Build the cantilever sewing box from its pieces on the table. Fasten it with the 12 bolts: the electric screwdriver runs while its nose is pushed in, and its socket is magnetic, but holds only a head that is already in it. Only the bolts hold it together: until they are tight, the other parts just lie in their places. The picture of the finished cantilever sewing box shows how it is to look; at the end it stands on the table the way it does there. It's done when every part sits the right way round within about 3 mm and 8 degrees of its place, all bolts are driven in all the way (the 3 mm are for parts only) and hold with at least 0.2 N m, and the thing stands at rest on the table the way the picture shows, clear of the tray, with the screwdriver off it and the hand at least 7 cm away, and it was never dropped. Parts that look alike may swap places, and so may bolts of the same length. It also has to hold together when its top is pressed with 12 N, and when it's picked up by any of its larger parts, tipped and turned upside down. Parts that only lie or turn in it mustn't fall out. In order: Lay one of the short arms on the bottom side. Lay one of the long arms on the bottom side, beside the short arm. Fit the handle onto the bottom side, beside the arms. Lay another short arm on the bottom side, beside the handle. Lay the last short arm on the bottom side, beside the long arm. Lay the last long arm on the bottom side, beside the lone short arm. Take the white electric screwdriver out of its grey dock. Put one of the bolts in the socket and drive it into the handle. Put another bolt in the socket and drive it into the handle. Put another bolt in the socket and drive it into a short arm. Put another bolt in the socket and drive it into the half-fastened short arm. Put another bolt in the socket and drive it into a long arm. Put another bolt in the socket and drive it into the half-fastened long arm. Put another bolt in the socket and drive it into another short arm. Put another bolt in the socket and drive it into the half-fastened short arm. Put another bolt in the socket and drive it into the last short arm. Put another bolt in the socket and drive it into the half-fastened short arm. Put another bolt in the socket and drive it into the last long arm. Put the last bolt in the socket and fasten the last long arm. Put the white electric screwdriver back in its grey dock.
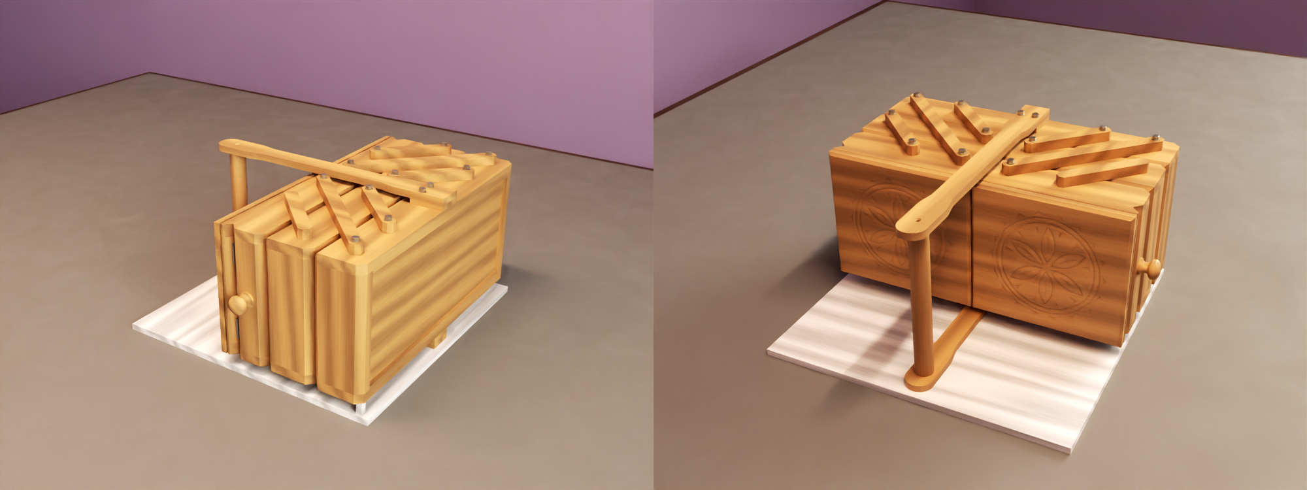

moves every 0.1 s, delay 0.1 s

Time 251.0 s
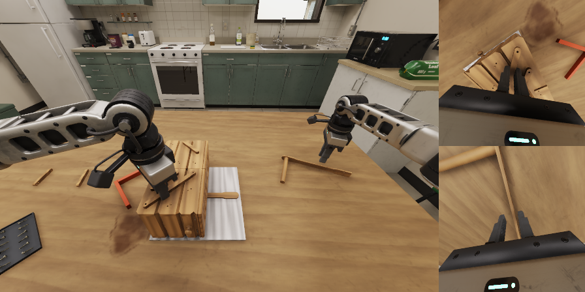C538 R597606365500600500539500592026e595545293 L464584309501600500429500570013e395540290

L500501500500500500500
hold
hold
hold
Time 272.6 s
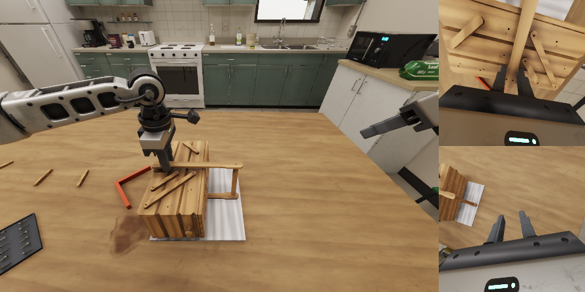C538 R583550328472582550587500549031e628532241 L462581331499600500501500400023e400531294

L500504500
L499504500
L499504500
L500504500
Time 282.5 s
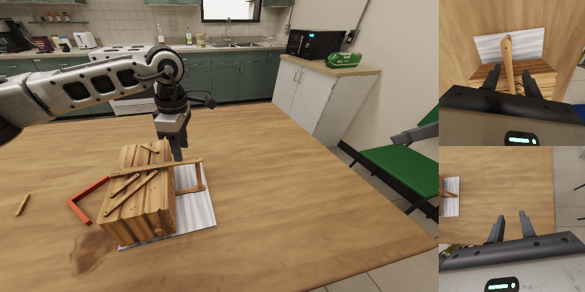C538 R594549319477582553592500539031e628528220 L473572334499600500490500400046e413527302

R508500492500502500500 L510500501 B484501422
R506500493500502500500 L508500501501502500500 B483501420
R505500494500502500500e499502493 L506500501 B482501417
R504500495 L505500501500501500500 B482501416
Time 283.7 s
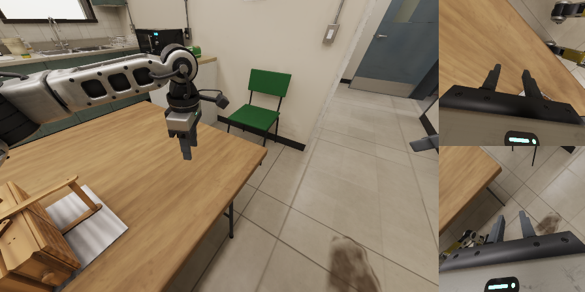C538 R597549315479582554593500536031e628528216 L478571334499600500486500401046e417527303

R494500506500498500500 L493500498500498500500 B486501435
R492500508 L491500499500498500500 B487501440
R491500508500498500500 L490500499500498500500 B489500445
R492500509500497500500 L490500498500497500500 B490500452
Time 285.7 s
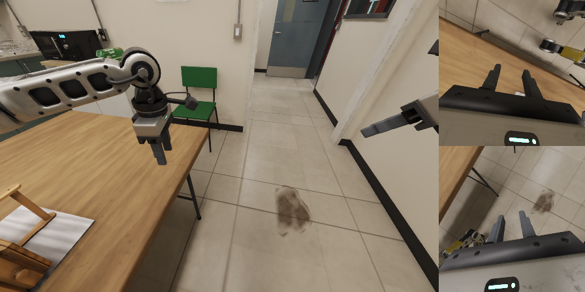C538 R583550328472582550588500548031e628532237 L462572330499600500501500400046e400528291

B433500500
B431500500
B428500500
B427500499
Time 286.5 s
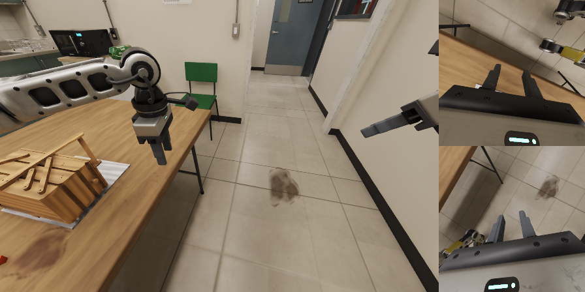C538 R583549328472582550588500548031e628532237 L462572330499600500501500400046e400528291

B435500500
B439500500
B444500500
B449500500
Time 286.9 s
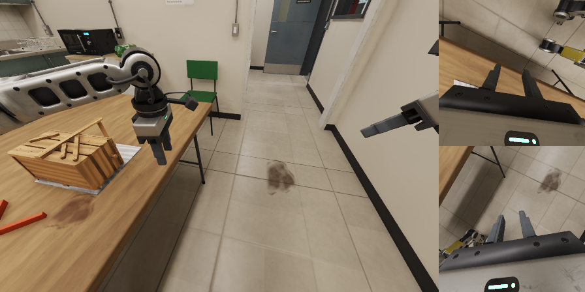C538 R583549328472582550588500548031e628532238 L462572330499600500501500400046e400528292

B455500500
B462500500
B469500500
B477500500
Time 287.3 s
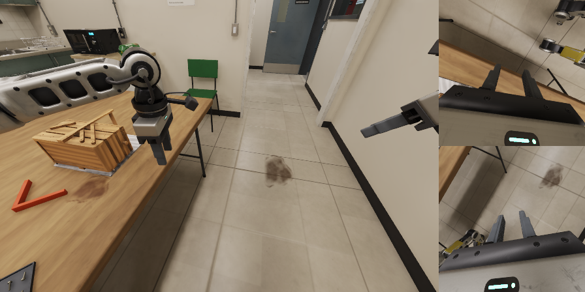C538 R583549328472582551588500548031e628532239 L462572331499600500501500400046e400528293

B484500500
B492500500
B498500502
R498501503500499500500 L498501500500499500500 B503500507
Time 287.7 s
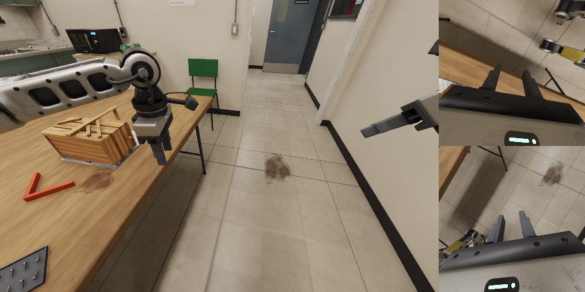C538 R583549328472582551588500548031e628532241 L462572331499600500501500400046e400528295

R494501505500498500500 L494500498500498500500 B505500515
R490500508500497500500 L489500497500497500500 B507500523
R487500510500497500500 L487500496500497500500 B509501531
R486500510500496500500 L486500495500497500500 B511501538
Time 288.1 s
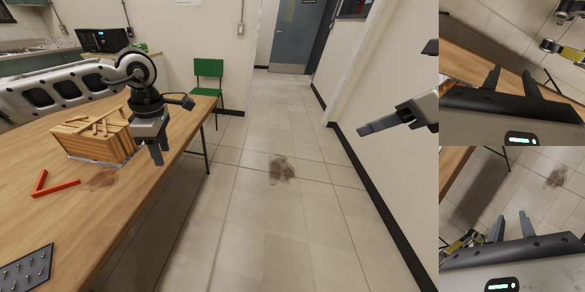C538 R580550330470582550586500551031e627533248 L458572329499600500504500400046e396528291

R486500510500496500500 L486500495499497500500 B513501545
R487499509500497500500 L488500495499497500500 B515500552
R488500509500497500500e496499514 L489501495500496500500 B517501558
R489500509500497499500 L490501495500496500500 B519501563
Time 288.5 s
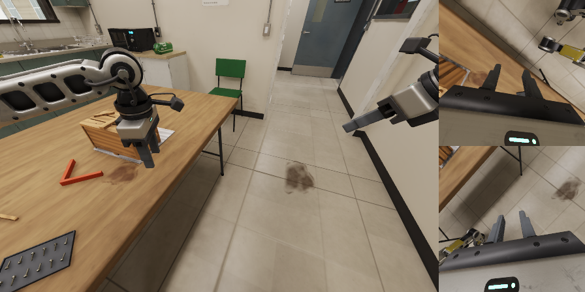C538 R574550334468582548583500555031e625534256 L453572327499600500508500400046e391528287

R489500507500497499500 L490500496500497500500 B521501568
R490501506500498500500 L491500496500498500500 B522501573
R491500506500498500500 L492500496500498500500 B523502577
R491499505500498500500 L492500496500498500500 B524502580
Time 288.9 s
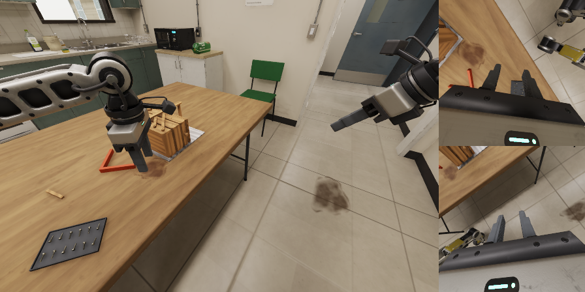C538 R570551337466582546581500559031e623535262 L449573325499600500513500401046e388529283

R493500504500498500500 L493500497500498500500 B525502582
R495500503 L495500498 B525502584
R496500502 L496500498500499500500 B526502585
R497499502501499500500 B526502586
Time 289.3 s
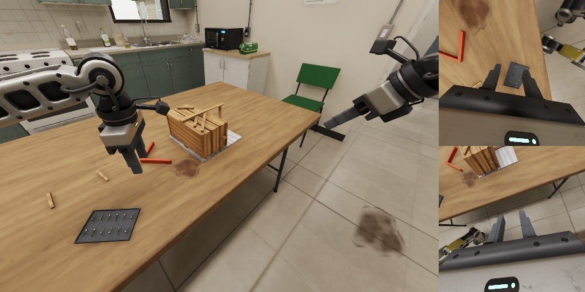C538 R567551339465582545580500561031e622536265 L447573324499600500515500401046e386530281

R498500501 B526502585
R500500500500500500500 B525502583
R501500499 B524502581
R502500498500501500500 L502500501 B523502579
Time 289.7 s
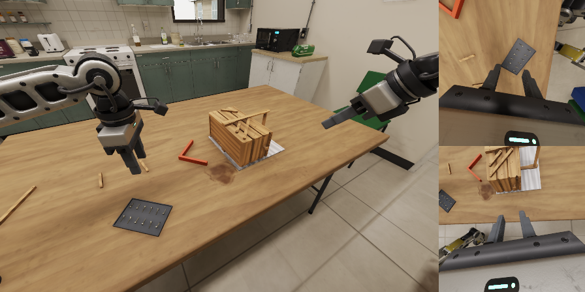C538 R567551339465582545579500561031e623536260 L446573324500600500515500401046e388530283

R503500497 L503500502500501500500 B523501576
R505499497500501500500 L504500502 B522501572
R507500496500502500500 L506500503500502500500 B520501567
R508500495500502500500 L507500503500502500500 B518501562
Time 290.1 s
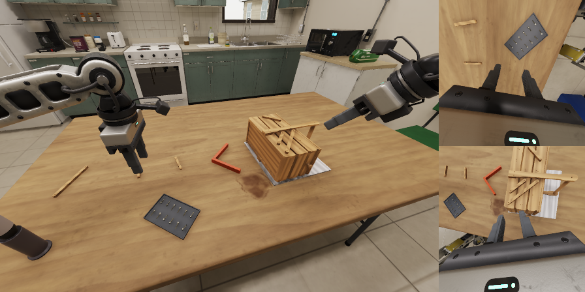C538 R568551338466582546580500560031e623535262 L448573324500600500514500401046e388530283

R508499494500502500500 L507499503500502500500 B517501557
R510500494500503500500 L508499504500503500500 B515501550
R511500493500503500500 L510500505500503500500 B513501543
R512500491500503500500 L512500504500503500500 B511500536
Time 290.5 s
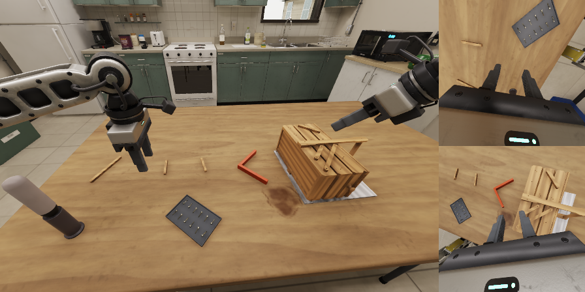C538 R572551336467582547582500557031e625535256 L451573326500600500510500401046e391530287

R512500491500503500500 L512500504500503501500 B509500529
R513500491500503500500 L512500505500503501500 B507500522
R513499491501503500500 L512500505500503500500 B504500514
R513499490501503500500 L513500505500504499500
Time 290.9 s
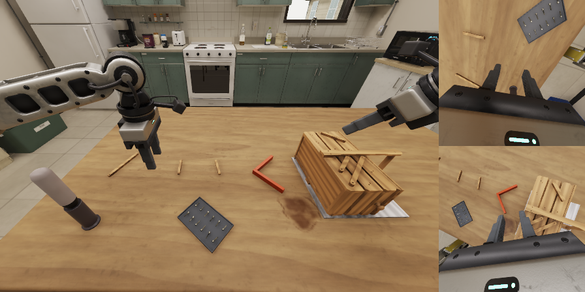C538 R577551332470582548585500553031e627533247 L456573328499600500506500400046e396529291

R513500489500504500500 L514500504500504500500
R511500491 L511499503500503500500
R506500495500502500500 L506500502
L502500501
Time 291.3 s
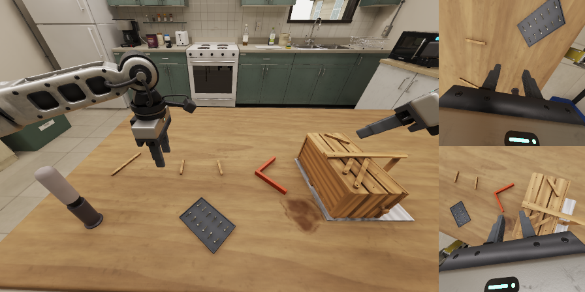C538 R582551328472582550587500549031e628532241 L461573330499600500501500400046e400529294

R501500500
hold
hold
L500500500
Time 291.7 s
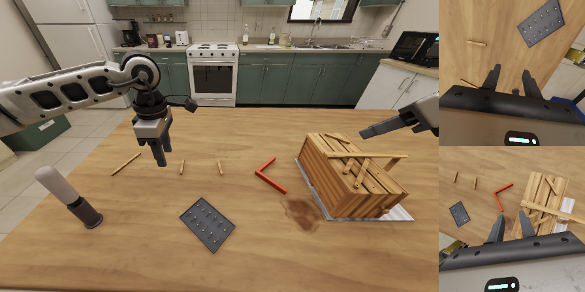C538 R583551328472582550587500549031e628532240 L461573330500600500501500400046e400529294

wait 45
L500501501500501500500
L501502502500502500497
L503507505500507500507
L506512510500514500496
L509519516500522500500
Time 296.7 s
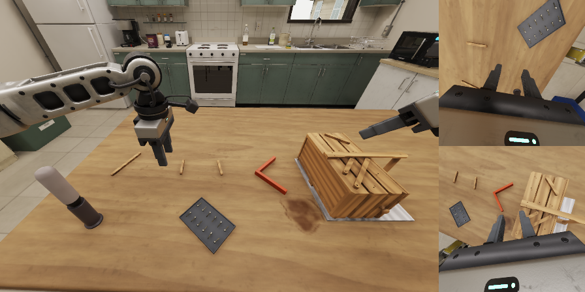C538 R583551328472582550587500549031e628532241 L462575332500600500494500400043e402531296

L512525523500528500494
L515530527500534500500
L517533529500537499497
L517534530500538499500
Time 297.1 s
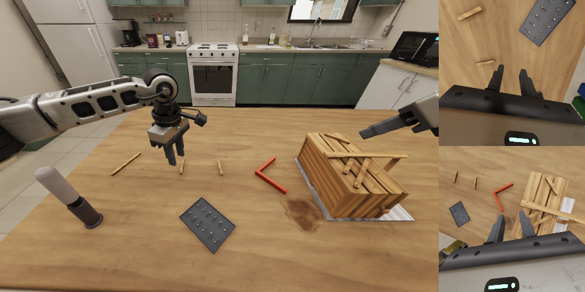C538 R583551328472582550587500549031e628532240 L468586342500600499452499412030e411536301

L516533531501539500500
L516532529501538500500
L515530527501535500500
L513525523501529499500
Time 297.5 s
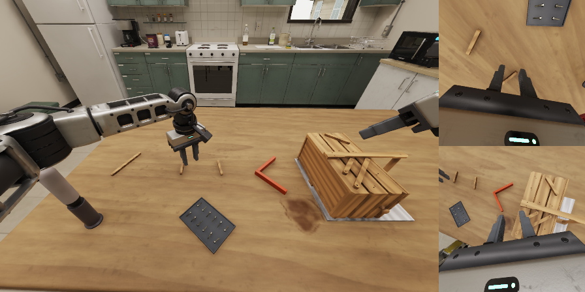C538 R583551328472582550587500549031e628532240 L474600354500600499413499451030e425542305

L510519518501523499503
L506511512501515500500
L503506506501508500496
hold
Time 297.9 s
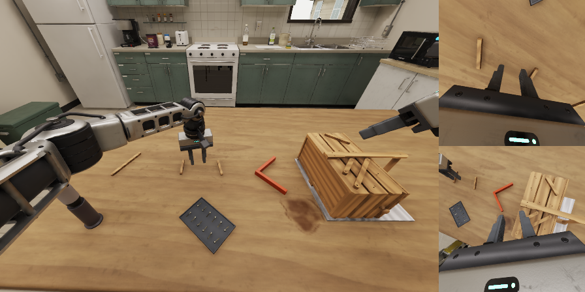C538 R583551328472582550587500549031e628532240 L478607361500600500402500478033e432544306

hold
hold
hold
hold
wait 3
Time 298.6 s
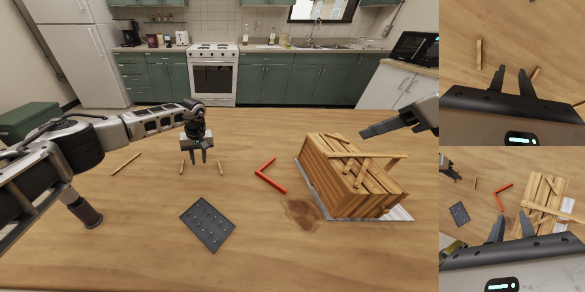C538 R583551328472582550587500549031e628532240 L478608361500600500402500479029e432544306

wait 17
L501500500
L502500500
L505501500500500500503
L510503499
L516505498500500500496
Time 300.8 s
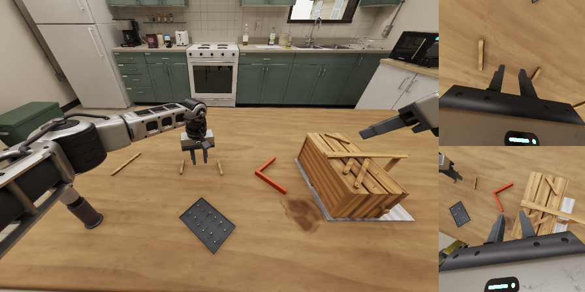C538 R583551328472582550587500549031e628532240 L480608361500600500402500479032e434545306

L523507498
L528509497
L531511495
L529512495500500500497
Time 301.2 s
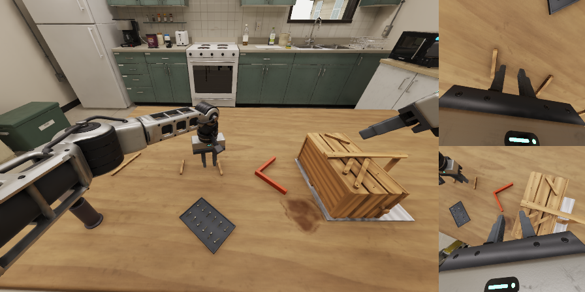C538 R583551328472582550587500549031e628532240 L491612360500600500402500479027e443546307

L523512497
L516512498
L510512499
L505512499
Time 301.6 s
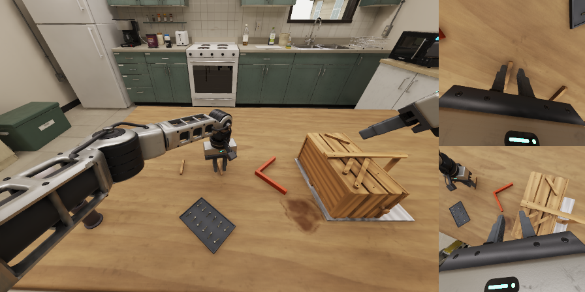C538 R583551328472582550587500549031e628532240 L499617359500600500402500479024e452549306

L502510500
L500506500
L500503500
L500502500
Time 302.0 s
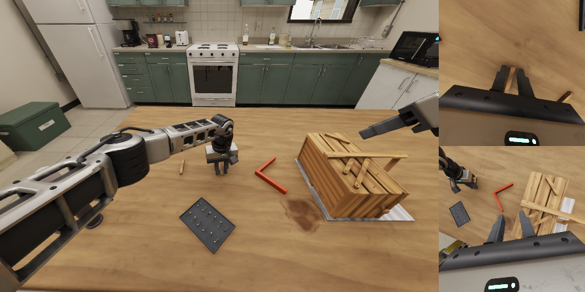C538 R583551328472582550587500549031e628532240 L499620359500600500402500479024e453550305

hold
hold
L500500500500500500476
hold
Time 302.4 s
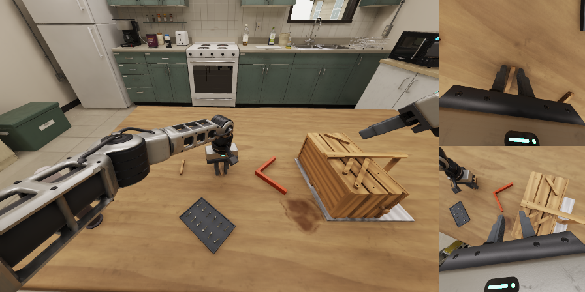C538 R583551328472582550587500549031e628532240 L499620359500600500402500479022e453551305

hold
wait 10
R499500500 L500499500
R497501500499500501500 L500497500
R490502500498501503500 L500492500
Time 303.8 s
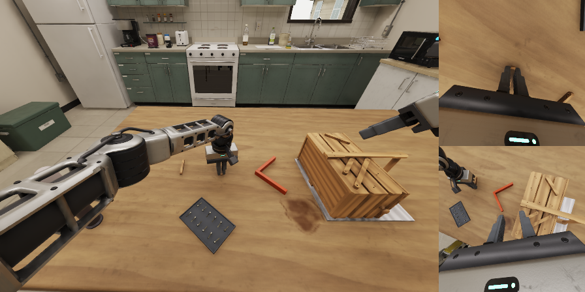C538 R582551328472582550587500549031e628532241 L499620359500600500402500479008e453550305

R483503500496502505500 L500486499
R473505500494502507500 L500477496500501498500
R464507500492503510500 L500470492500502495500
R458508500490503511500 L500465486499503491500
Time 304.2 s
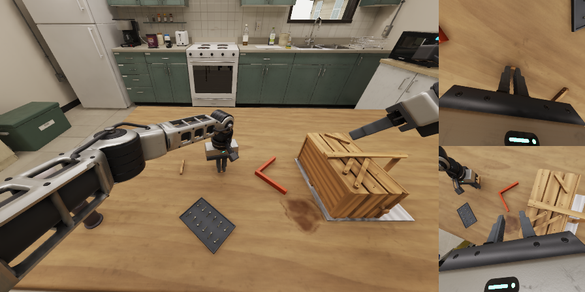C538 R573552328466582545588511546031e627534247 L500613357502600501402502480008e446546307

R455508500489504512500 L500461479499503489500
R453508500488504512500 L501460474500504486500
R452509500488504512500 L501461471500504484500
R452509500487504512500 L500462469500505482500
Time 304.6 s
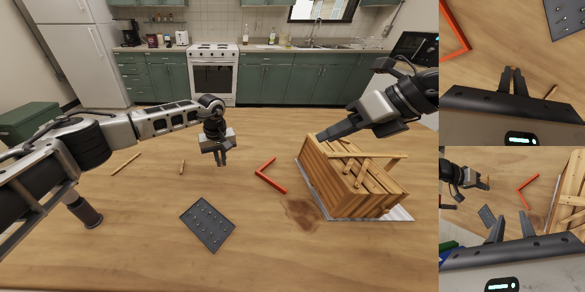C538 R554556328454582534587533537031e623538261 L500596348520598501403520485008e428543306

R452508500486504512500 L500463467501505481500
R452508500486504511500e483507530 L501464464501505480500
R452508500487504510500 L501466463501505479500
R453507500487503510500 L501470464501505479500
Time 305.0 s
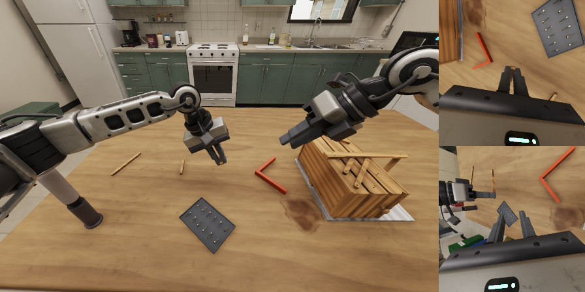C538 R534560328443579520582553523031e615542274 L500580334546589501411546493008e410544299

R454507500486503510500 L501475465502505481500
R457507500486503509500 L501482471502504484500
R461507500487503507500 L501489478501503488500
R469505500490502505500 L500495487500502492500
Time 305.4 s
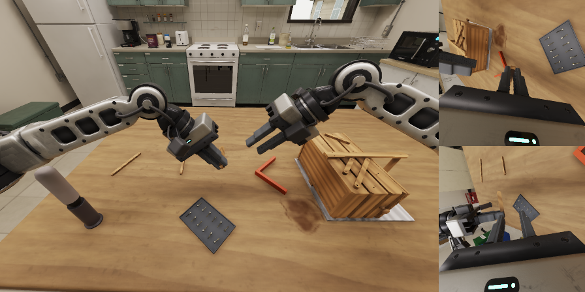C538 R514563328433574507574567507031e605546285 L500571321567574500426567500008e399548292

R477503500493501504500 L500498494500501496500
R486502500496501503500
R494501500
R498500500499500501500
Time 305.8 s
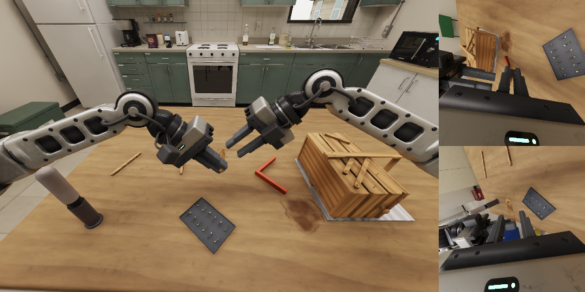C538 R506564328430571502571570499031e601548288 L500570318571571499429571501008e398549290

hold
R500500500500500500500
hold
hold
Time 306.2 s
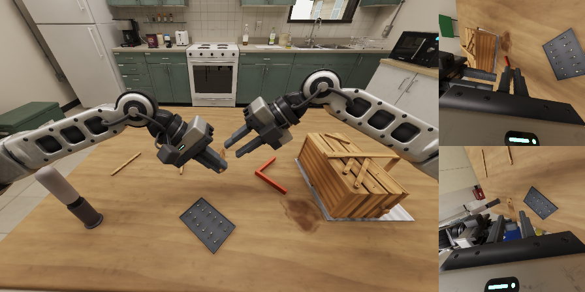C538 R505564328429571501571571499031e601548288 L500570318571571499429571501008e398549290

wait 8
R499501500500500500503
R496504500
R493506500500500500491
R491509500
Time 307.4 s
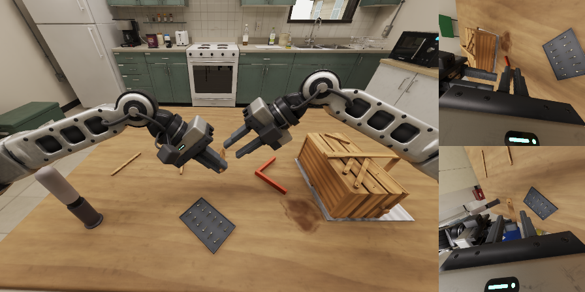C538 R504565328429571501571571499034e600549289 L500570318570571499429571501008e398549290

R490510500500500500491
R491510500
R492508500
R495505500
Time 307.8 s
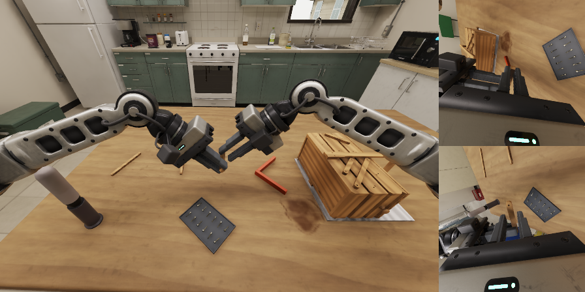C538 R500569327429571501571571499023e598550290 L500570318571571499429571501008e398549290

R497502500
hold
hold
R500500500500500500477
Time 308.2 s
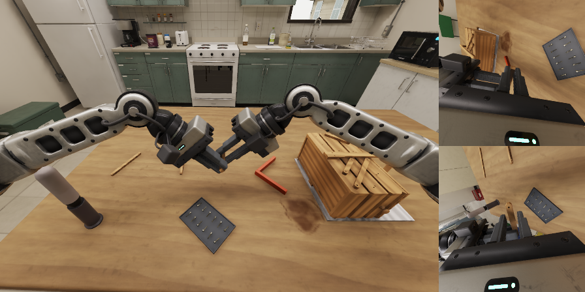C538 R499570327429571501571571499023e597551290 L500570318571571499429571501008e398549290

hold
hold
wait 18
L500500500500500500514
L500500500500500500513
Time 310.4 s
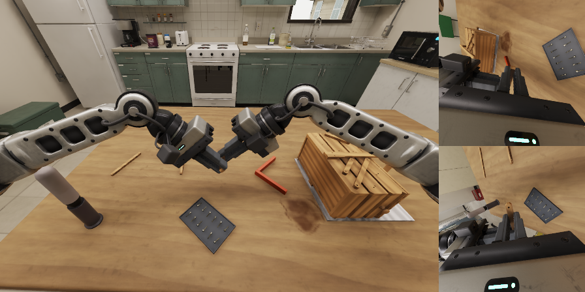C538 R499570327429571501571571499010e597551290 L500570318571571499429571501008e398549290

hold
hold
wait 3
L499499500
L498498500
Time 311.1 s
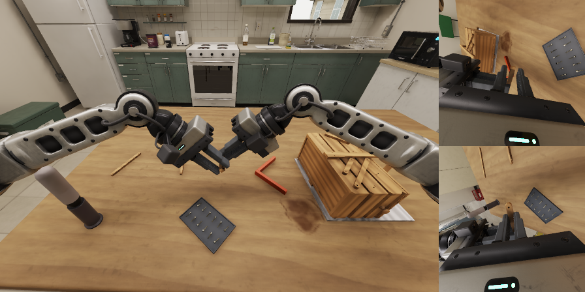C538 R499570327429571501571571499010e597551290 L500570318571571499429571501021e398549290

R501499500 L495495501
R503498500 L491491501
R507495501501499500500 L487490503500500501500
R511493502501499499500 L484491505500500502505
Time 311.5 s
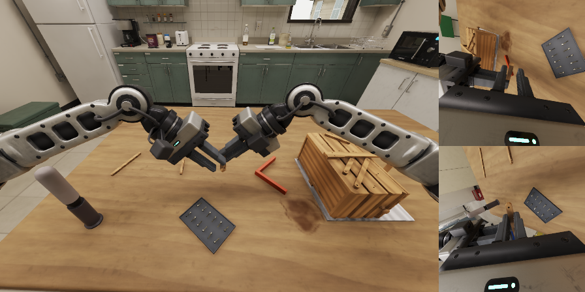C538 R501569327429571501571571500010e598550290 L497567319570571499429570501021e396547289

R519493504502498497500 L484500513500500506500
R527495507503496495500 L485510521500499509500
R535499511505494492500 L488520527500499512500
R541502514506492490500 L489528533500499515500
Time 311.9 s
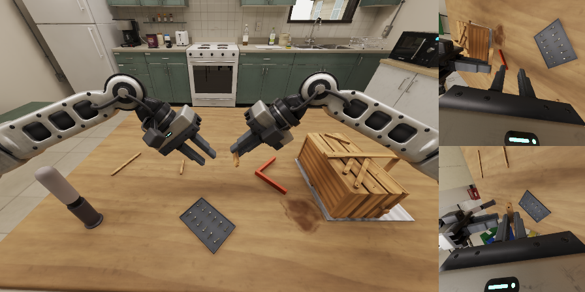C538 R511567330434576501575565507010e602547288 L490570327561579500421561500026e397545291

R545504516507491488500 L490533536499499517500
R547505516507490487500 L490534537499499517504
R548506516507489487500 L489534537500499517500
R549506517506489487500 L489535537501498518500
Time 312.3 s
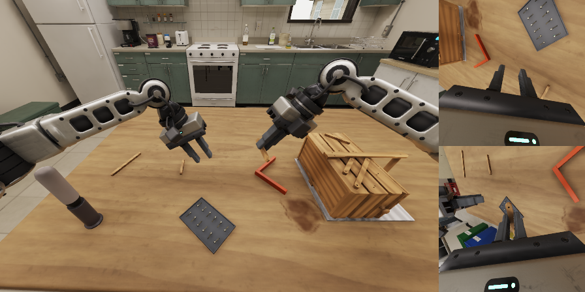C538 R531569337449586501583550525010e605543285 L486584342540592499408540498030e408545298

R549506518505489487500 L489535537501498518500
R549505518505489487500 L489534537501498517500
R549506518505488487500 L489532536500498516500
R549506517505488487500 L490530534500499516503
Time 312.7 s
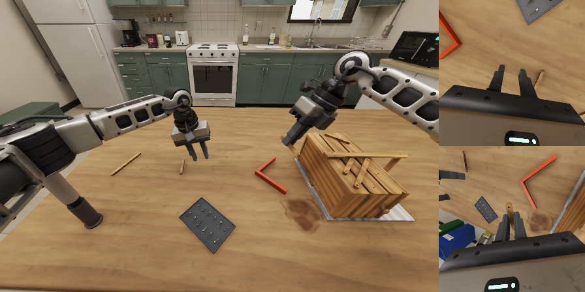C538 R552571345465594500585531542010e606540285 L481599357516599499401516495030e423544304

R548506517504488487500 L492525528501499513500
R549504517503488487500 L494519521502499510496
R548504517502487487500 L496512513501499506500
R547505517502487487500 L499505506501500503500
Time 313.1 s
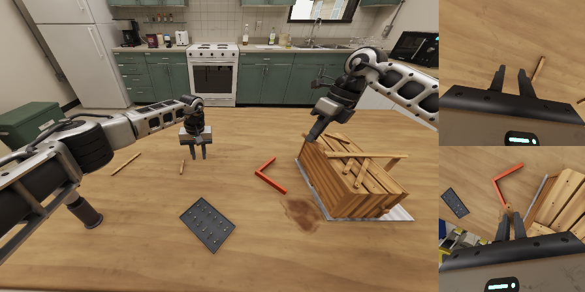C538 R575574353485599499579512560010e605537286 L478607367501600499400501494028e438545307

R543506515502489488500 L499502503
R536508513502491490500
R526511510501493492500
R517513507500495495500
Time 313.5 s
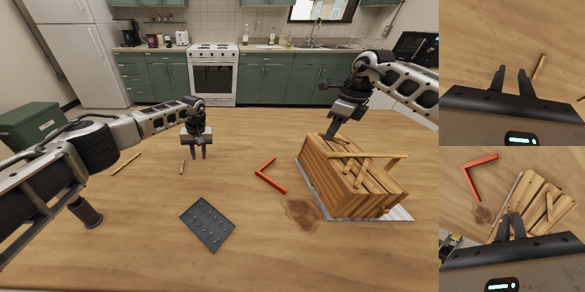C538 R588577358498600500572502569010e603535288 L478608367500600500400500495028e438545307

R509512503500497497500
R503511501
R500508500
hold
